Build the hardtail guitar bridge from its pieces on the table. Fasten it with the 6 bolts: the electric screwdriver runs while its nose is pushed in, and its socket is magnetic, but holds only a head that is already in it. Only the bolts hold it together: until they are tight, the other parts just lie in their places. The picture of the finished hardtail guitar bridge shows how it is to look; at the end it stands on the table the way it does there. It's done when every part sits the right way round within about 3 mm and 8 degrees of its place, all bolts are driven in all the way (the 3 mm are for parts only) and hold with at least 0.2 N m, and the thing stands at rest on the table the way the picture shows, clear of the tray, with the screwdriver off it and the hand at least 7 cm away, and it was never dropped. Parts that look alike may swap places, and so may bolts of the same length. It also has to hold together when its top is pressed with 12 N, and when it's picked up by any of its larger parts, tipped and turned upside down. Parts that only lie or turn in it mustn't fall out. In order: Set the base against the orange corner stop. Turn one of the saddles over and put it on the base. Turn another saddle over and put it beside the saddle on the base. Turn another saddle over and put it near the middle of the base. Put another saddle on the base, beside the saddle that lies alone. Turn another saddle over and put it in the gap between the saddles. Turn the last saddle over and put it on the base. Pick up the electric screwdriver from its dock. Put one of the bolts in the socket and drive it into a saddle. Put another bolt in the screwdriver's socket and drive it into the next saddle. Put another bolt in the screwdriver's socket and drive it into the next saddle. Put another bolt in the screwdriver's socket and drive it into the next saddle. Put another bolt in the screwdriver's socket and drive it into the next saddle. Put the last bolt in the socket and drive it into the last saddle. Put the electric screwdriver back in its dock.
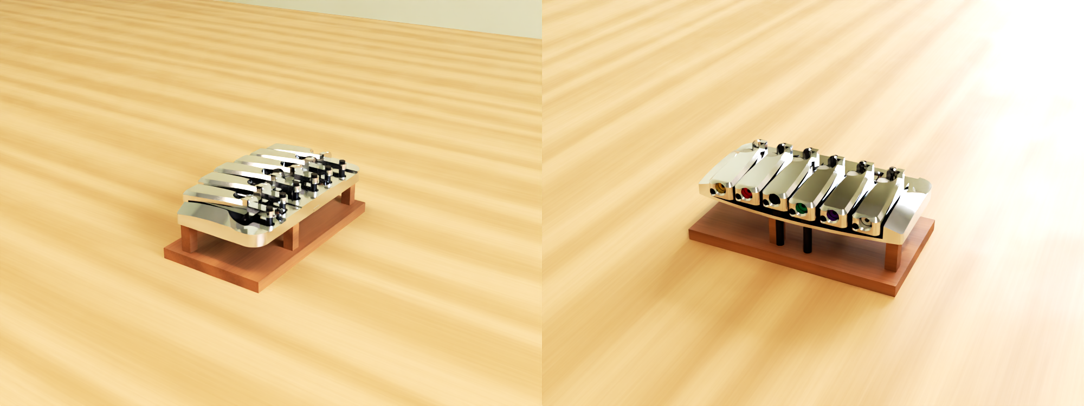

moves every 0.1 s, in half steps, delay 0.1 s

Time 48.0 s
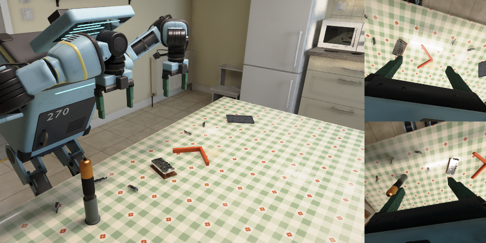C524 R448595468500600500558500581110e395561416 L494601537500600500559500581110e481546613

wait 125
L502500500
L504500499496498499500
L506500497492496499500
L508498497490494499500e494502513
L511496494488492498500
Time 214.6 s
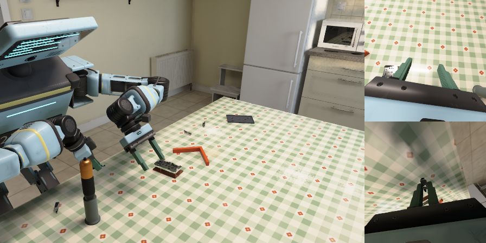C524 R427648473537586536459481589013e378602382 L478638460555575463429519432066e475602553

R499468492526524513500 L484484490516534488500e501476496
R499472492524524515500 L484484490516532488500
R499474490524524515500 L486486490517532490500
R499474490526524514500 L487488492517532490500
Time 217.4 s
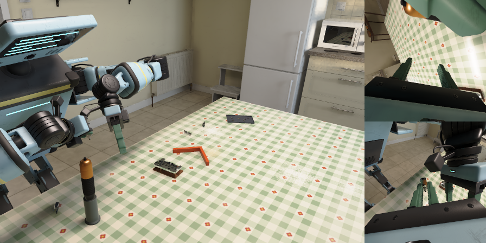C524 R427606455515544588592461504013e357608368 L455617446531573439498565576066e474578547

R498472486519508532500e497492492 L484488490507532481500e496482499
R500474484519508532500 L484488490507532481500
R499476482517508532500 L484486490507530481500
R497474480517508532500 L486484488505530479500
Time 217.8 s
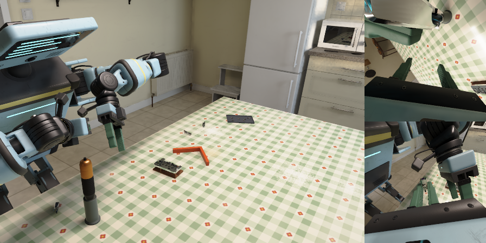C524 R427601452512537592598481495013e356607367 L451615444528572437522559577066e473574546

R499480478517506534500 L486486490505532479500
R499482476517504532500 L484486490505532479500
R500482474515504532500 L484486490505530479500
R500484474515504534500 L484486490505530479500e495482497
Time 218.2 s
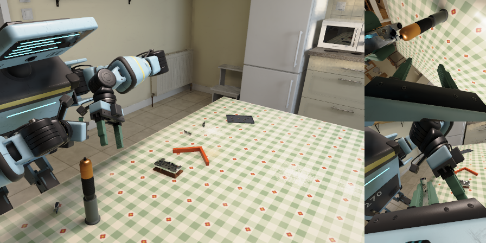C524 R427597447507528596599507490013e355607366 L448612442524571434549550571066e473572546

R500488474515504534500 L484486490505530479500
R500492472515502534500 L485486492505530477500
R500494472515502534500 L485486492503532477500
R500496472515502534500 L485486492503532477500
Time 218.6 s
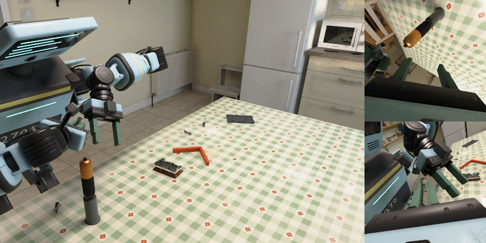C524 R427594440503517598592537491013e354608366 L445608440519569431574536557066e472569545

R500498472513500535500 L485486492503530477500
R500502472513498535500e498498498 L484486490503530477500
R500504474513498535500 L486486490503530477500
R500502474511498535500 L486486490503530477500e495482497
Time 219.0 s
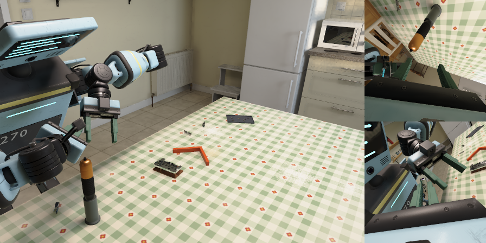C524 R427595434498508600580560496013e353608365 L442605437515568428590520538066e471567544

R498504472511496535500 L484486490501530476500
R498504470511496535500 L484486490501528476500
R499510466511496537500 L485488492501528476500
R499510462511494535500 L484486490501530476500
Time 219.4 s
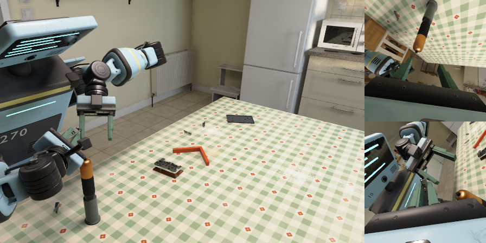C524 R426596428495500600563578503013e353609366 L439603436512567426598505521066e470564543

R498512456510494529500 L484486490501530476500
R500510454507496523500 L484486490499528476500
R498510460504496516500 L484486490499528476500
R500510474 L482486490499528476500
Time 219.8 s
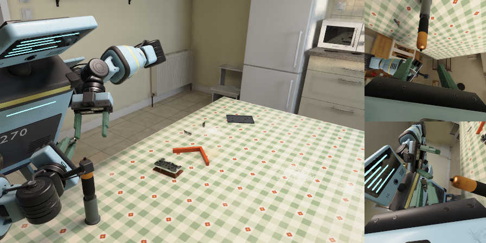C524 R426599418491494599547587510013e354610366 L435599433508565424599484496066e470562542

R500506488500500502500 L482486490499528476500e493484495
L482484488498528474500
L480482485498528474500
L475482479497528476500
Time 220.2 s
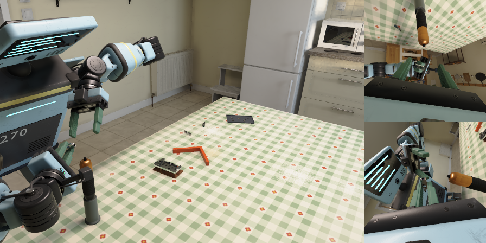C524 R426599417492494599547588510013e354610366 L431596430503563422591465476066e468559540

L475490467497522480500
L476500459498514486500
L485510462499508494500
L494514475500502498500
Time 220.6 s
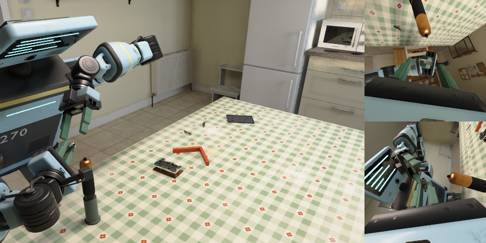C524 R426599417492494599547588510013e354610366 L427596423501562421585458468066e467558531

L502508488
hold
hold
hold
hold
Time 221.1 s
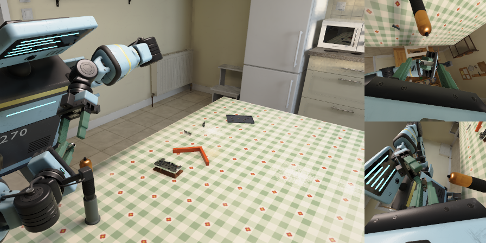C524 R426599417492494599547588510013e354610366 L427597421502562421585457468066e467558530

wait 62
L499504494
L500510486500502500500
L501512482
L502512486502500500500
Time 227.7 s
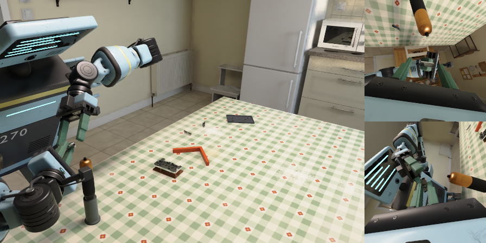C524 R426599417492494599547588510013e354610366 L427599419501562421584457467066e467560528

L499508492
hold
hold
L502498500500500500476
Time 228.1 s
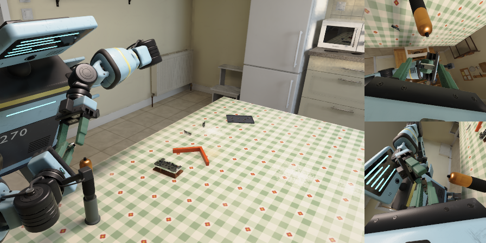C524 R426599417492494599547588510013e354610366 L427600418501562422584458467066e467560526

hold
L500500500
L500500500
hold
hold
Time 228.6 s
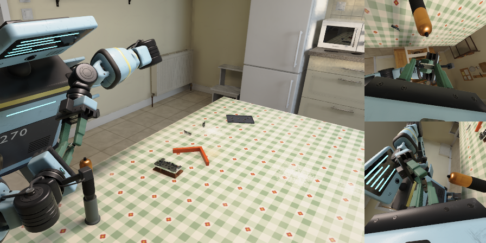C524 R426599417492494599547588509013e354610366 L427600418501563422584458467049e467560526

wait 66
R500500500500500500517
hold
hold
hold
hold
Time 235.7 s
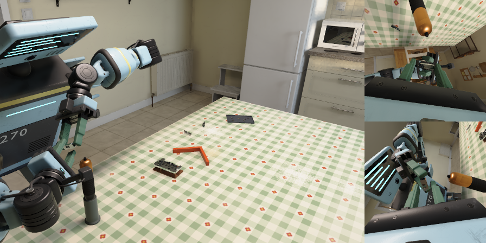C524 R426599417492494599547588509030e354610366 L427600418501562422584458467049e467560526

hold
R500500498
R501500490
R501500478
R503502461
R503500451
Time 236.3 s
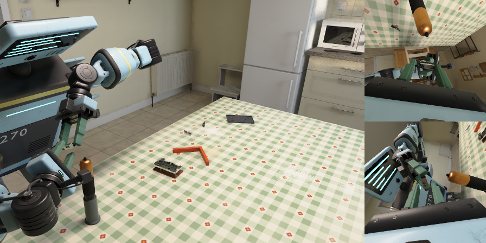C524 R427599410492494599547588509030e354609366 L427600418501562422584458467049e467560526

R505490449
R506482459 L502502502
R505480479 L507506509e502498514
R501482494 L515512520501498504500
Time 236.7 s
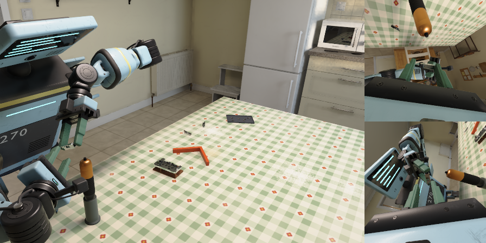C524 R428596403492494599547588509030e357607367 L428601419501562422585458467049e467560527

L523520535505496509500
R500496502 L533528546510494515500
L537532549515490520500
L535532548518488526500
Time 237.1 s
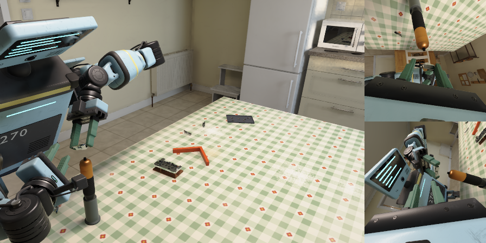C524 R428595404492494599547588509030e357606367 L434606428498567426590469469049e470564537

L532530544520486527500
L530530540522486525500e504512532
Re500494500 L528530541522484525500
L530526540522484525500
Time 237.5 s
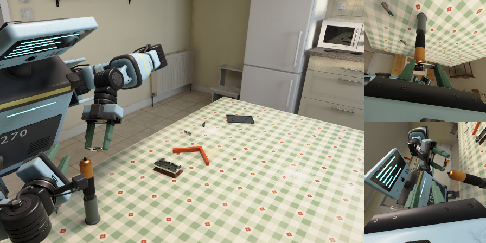C524 R428595404492493599547588510030e357606367 L441612437491577436597492477049e471567544

L530526540523482523500
R500504500 L530528542523482521500
L528524542523482521500
L528526542523482521500
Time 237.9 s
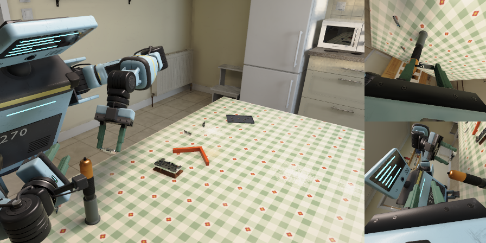C524 R428595404492494599547588510030e357606367 L447618446485584448599512490049e472570550

L528526542523482519500
L530526542525480519500
L530524542527480518500
L530526542527480516500e498502512
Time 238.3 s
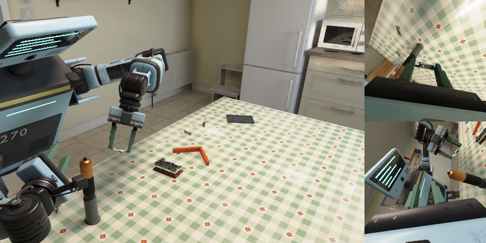C524 R428595404492494599547588509030e357606367 L453623456478590462596527508049e473573553

L530526542526480514500
L530522542526480514500
L530522542526478513500
L530528542528478512500
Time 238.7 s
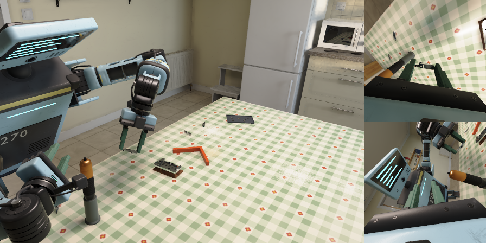C524 R428595404492494599547588509030e357606367 L460629466473593477589534532049e472574555

L530526542528480510500e500498502
L530524542528480510500
L528522542527478508500
L528524544529478508500
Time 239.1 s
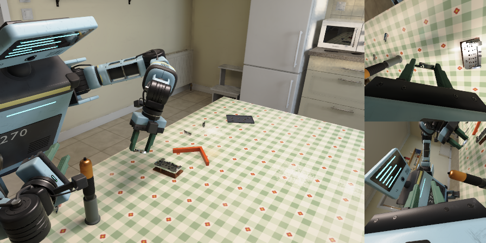C524 R428595404492494599547588510030e357606367 L466635476468594492579532552049e473575556

L530522542529478506500
L528524542529478504500
L530522542529480504500e501498492
L532522544529480504500
